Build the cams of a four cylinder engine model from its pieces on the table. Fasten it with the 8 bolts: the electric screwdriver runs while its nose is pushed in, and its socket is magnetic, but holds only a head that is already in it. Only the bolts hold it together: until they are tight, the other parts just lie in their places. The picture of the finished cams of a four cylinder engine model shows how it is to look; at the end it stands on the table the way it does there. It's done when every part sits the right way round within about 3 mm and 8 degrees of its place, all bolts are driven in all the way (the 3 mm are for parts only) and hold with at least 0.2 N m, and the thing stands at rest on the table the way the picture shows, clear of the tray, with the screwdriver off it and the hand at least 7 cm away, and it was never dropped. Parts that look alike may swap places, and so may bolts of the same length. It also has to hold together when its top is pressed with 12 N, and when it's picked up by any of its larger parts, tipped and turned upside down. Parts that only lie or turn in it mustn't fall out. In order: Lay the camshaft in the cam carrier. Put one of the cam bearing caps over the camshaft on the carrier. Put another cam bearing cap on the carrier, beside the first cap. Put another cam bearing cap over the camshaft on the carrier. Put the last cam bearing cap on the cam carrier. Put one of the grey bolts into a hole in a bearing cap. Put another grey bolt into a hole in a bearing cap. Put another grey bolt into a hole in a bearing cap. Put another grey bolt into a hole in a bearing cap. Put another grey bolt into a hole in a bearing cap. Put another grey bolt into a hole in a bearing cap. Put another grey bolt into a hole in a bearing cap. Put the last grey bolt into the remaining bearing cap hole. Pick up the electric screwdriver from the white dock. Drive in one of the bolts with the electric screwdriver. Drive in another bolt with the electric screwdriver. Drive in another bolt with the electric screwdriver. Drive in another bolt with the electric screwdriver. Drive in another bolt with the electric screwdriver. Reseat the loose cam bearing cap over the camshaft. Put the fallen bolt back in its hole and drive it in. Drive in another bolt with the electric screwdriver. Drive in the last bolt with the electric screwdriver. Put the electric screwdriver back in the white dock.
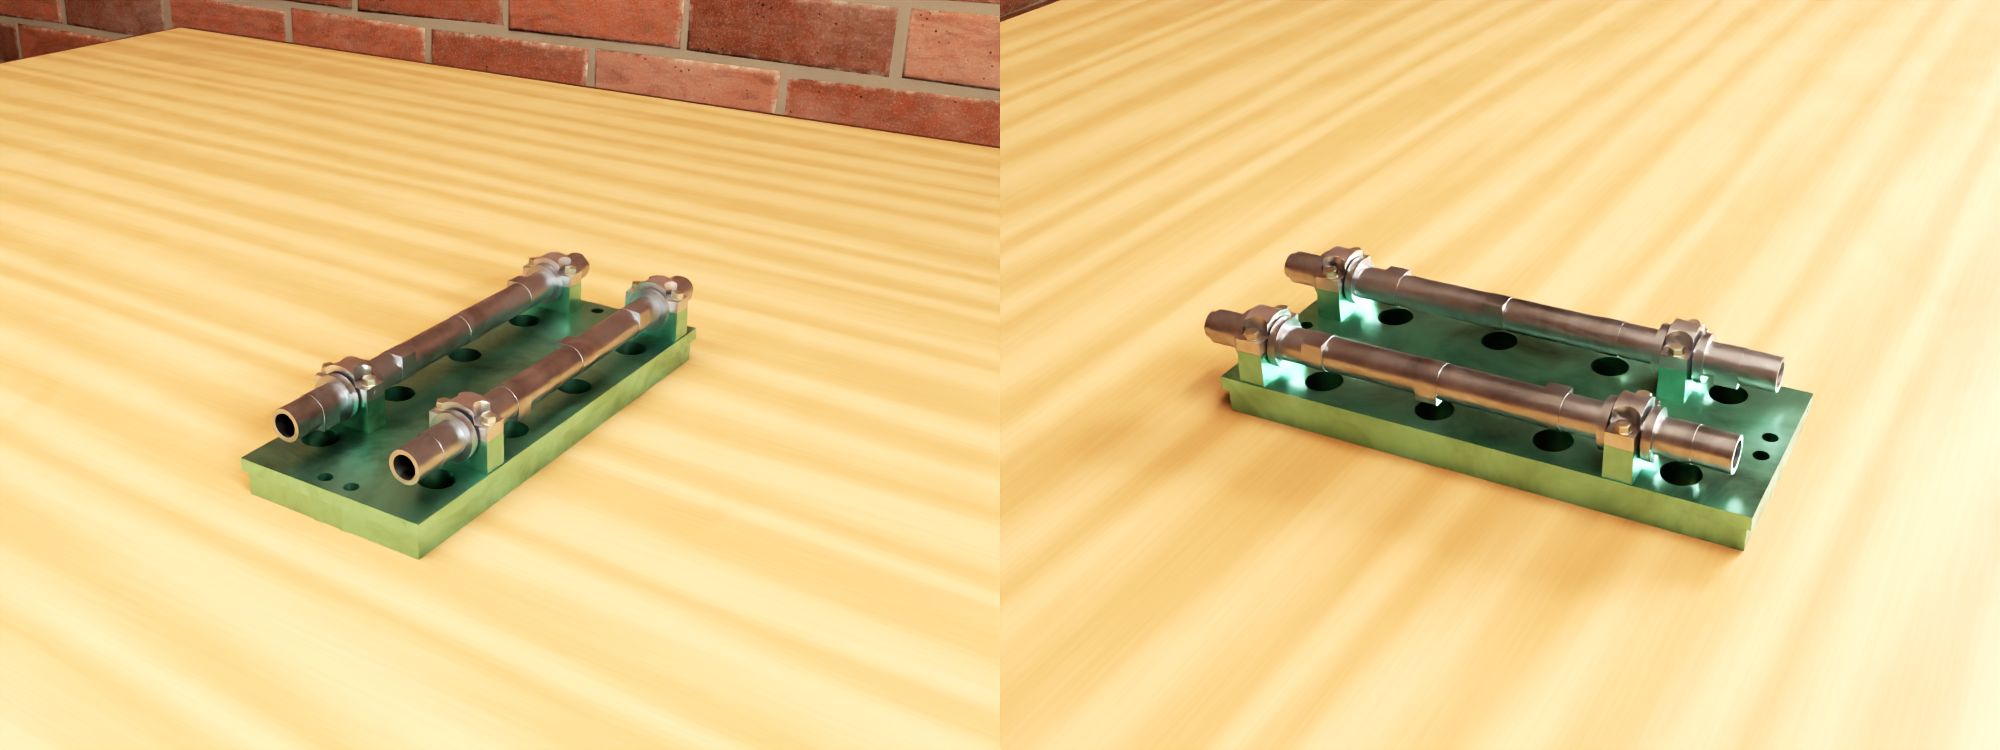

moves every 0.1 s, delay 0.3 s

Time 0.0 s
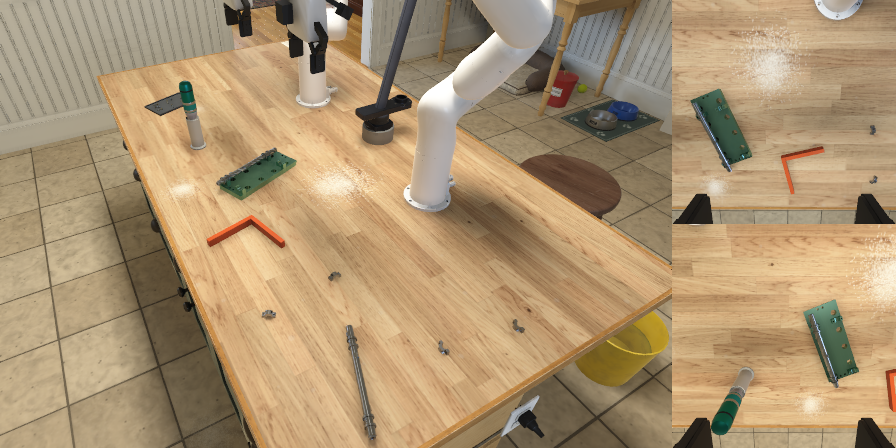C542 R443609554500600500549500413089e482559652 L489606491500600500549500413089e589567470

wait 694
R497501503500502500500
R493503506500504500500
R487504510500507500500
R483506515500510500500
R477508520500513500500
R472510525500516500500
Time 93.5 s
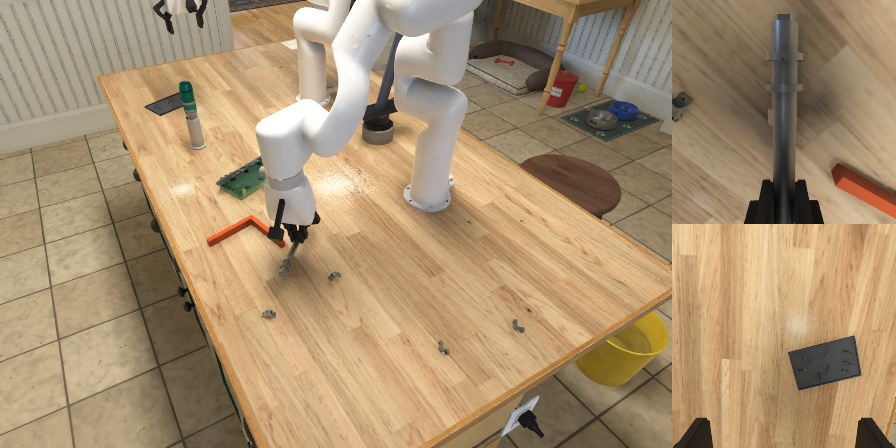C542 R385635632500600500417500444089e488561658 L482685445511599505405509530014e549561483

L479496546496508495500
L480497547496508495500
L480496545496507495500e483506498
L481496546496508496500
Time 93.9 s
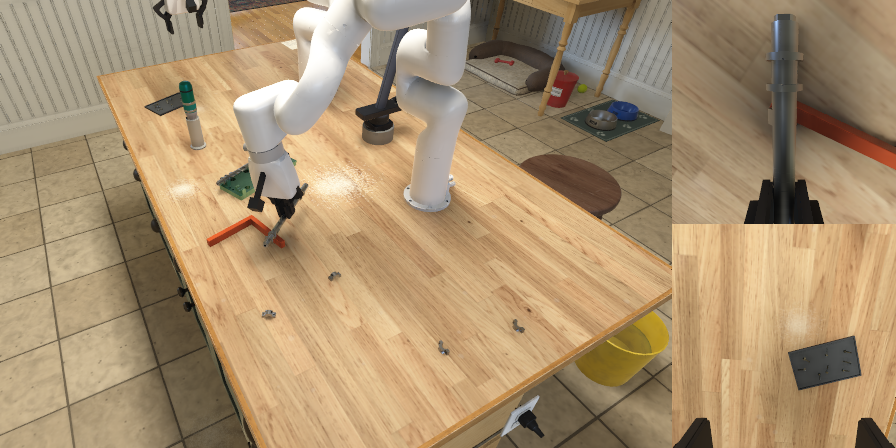C542 R385635632500600500417500444089e488561658 L473683465519598499410518540014e546562486

L480495546496508496500
L481496545496507496500
L482498542495507497500
L483500542495507497500
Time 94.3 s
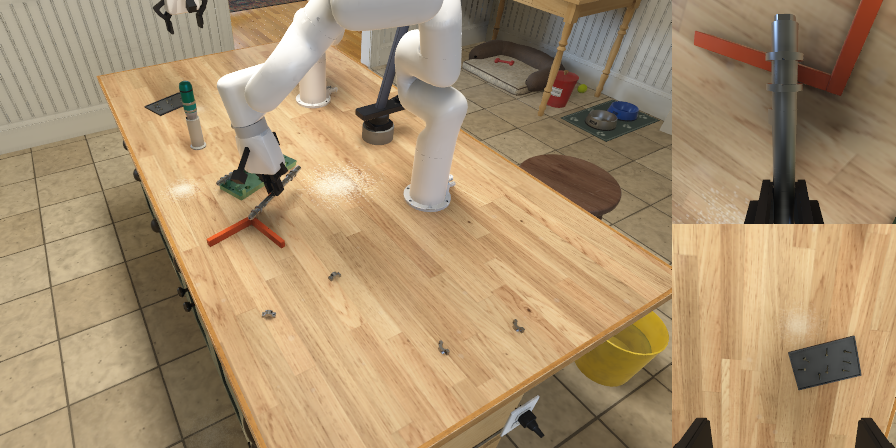C542 R385635632500600500417500444089e488561658 L466682483525596491416526547014e538564486

L486503535496506497500
L489507527497505498500
L492509518498503499500
L495509511498502500500
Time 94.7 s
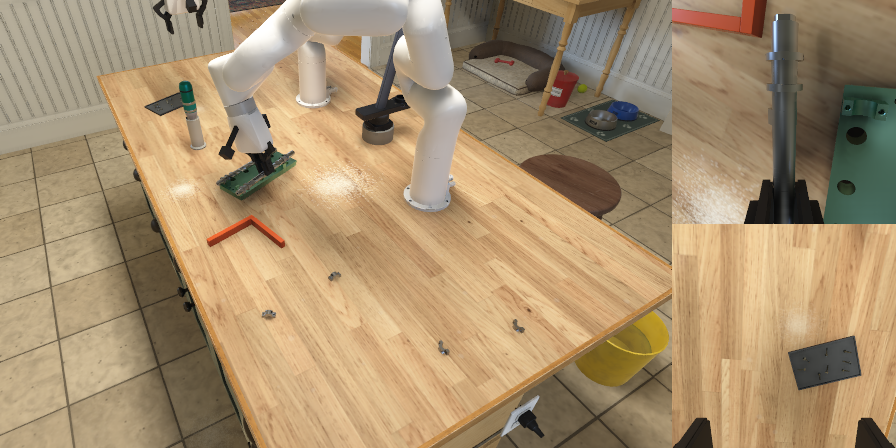C542 R385635632500600500417500444089e488561658 L457681505529594481424535555014e527569489

L497508504
L499506502
hold
hold
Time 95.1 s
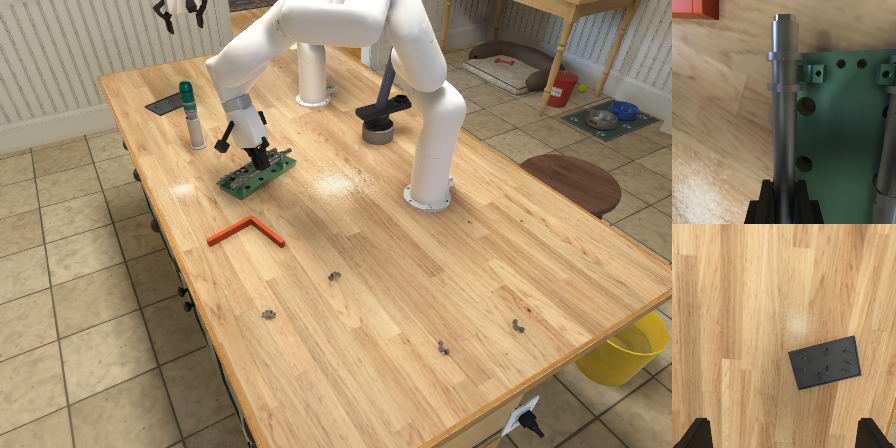C542 R385635632500600500417500444089e488561658 L454684514530592476428539558014e520574491

hold
hold
hold
hold
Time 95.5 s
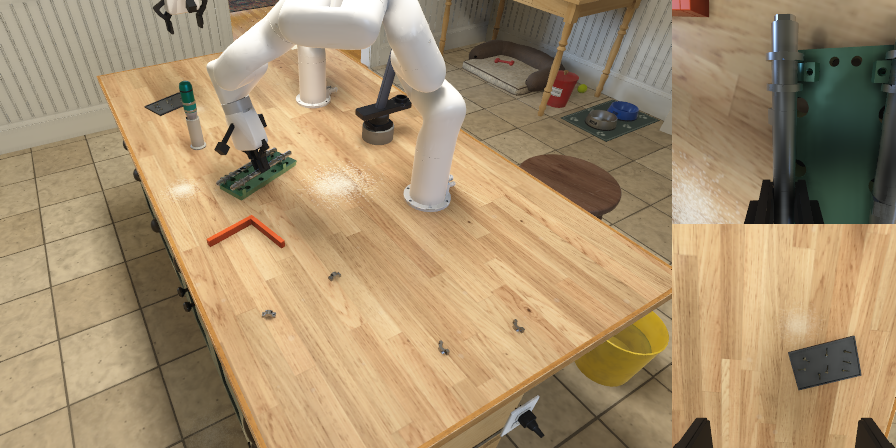C542 R385635632500600500417500444089e488561658 L453687514530592475428539558014e519575491

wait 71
L500500500
L500501500
L500503500
L500503500
L500503500
L500502500
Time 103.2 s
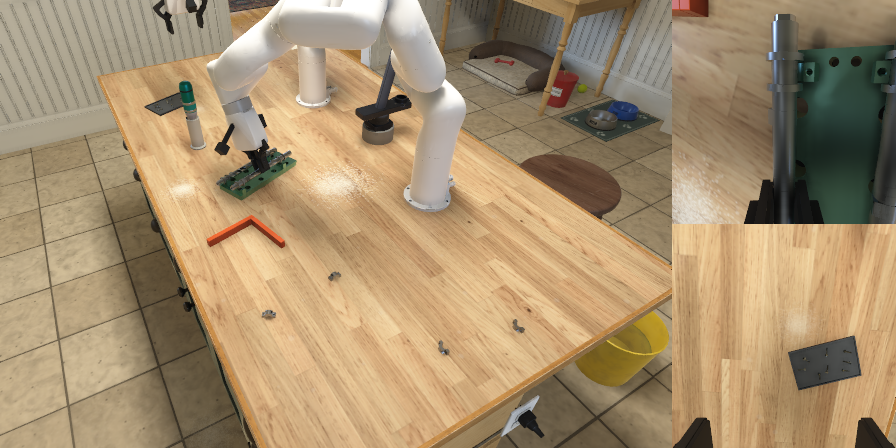C542 R385635632500600500417500444089e488561658 L453687514530592475428539558014e519575491

L500502500
L500502500
L500503500
L500503500
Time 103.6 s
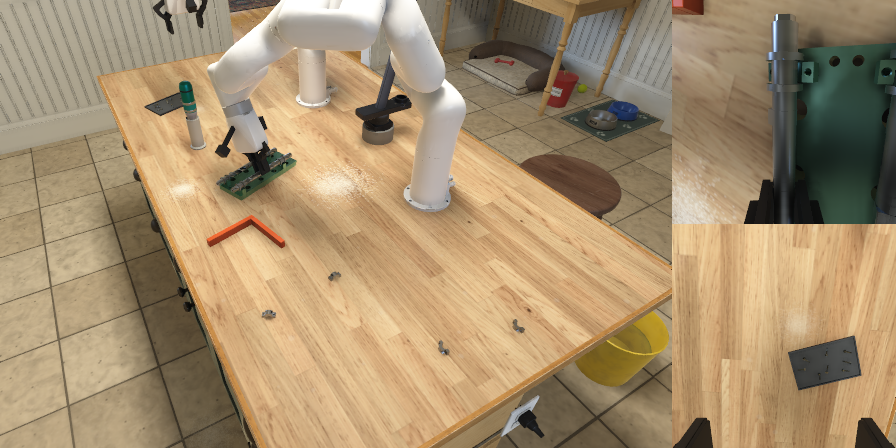C542 R385635632500600500417500444089e488561658 L454689514530592475428539558014e518576491

L500503500
hold
L500499500
hold
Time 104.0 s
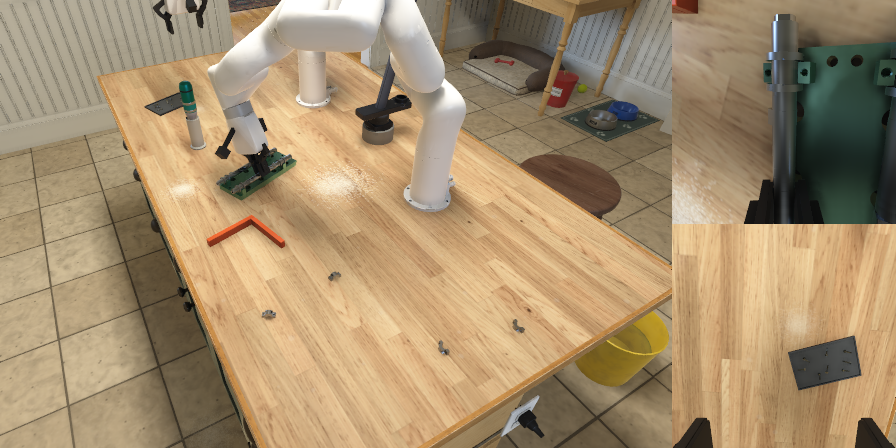C542 R385635632500600500417500444089e488561658 L453690514529592475428539558014e517576491

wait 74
L501500500500500500514
L501500500500500500508
hold
hold
hold
hold
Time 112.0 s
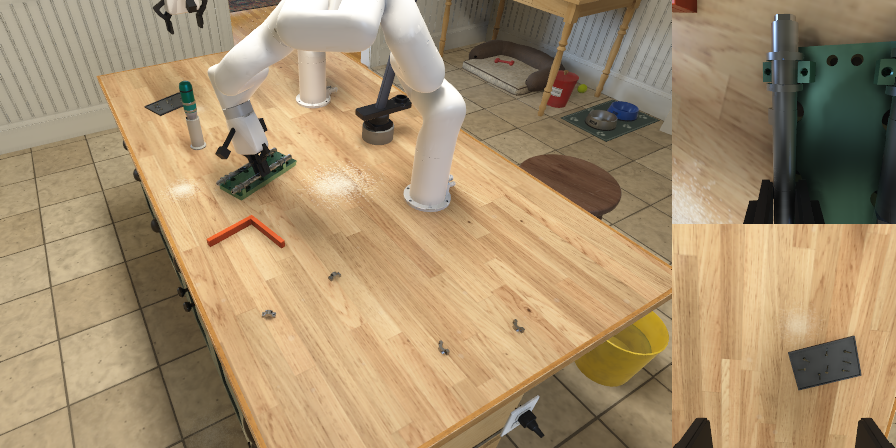C542 R385635632500600500417500444089e488561658 L454690514529592475428539558018e517576491

hold
L499500499501500501500
L498500498503500503500
L497500495506500506500
L496500494508500509500
L495500492509500511500
